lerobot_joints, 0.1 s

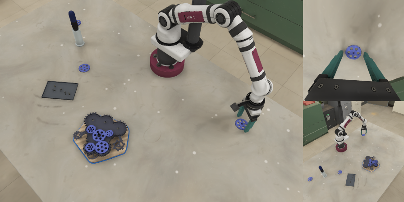R joints -85 52 86 -13 49 -73, 39 461 21, -1 0 -100, -58 -82 0, 66. Camera 731 574 1024, -42 -39 -82, -68 73 0
{"j1.pos": -84.9, "j2.pos": 51.7, "j3.pos": 86.4, "j4.pos": -12.5, "j5.pos": 48.9, "j6.pos": -73.0, "grip.pos": 83}

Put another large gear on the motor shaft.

{"j1.pos": -85.0, "j2.pos": 52.5, "j3.pos": 86.5, "j4.pos": -12.6, "j5.pos": 47.3, "j6.pos": -72.1, "grip.pos": 78}
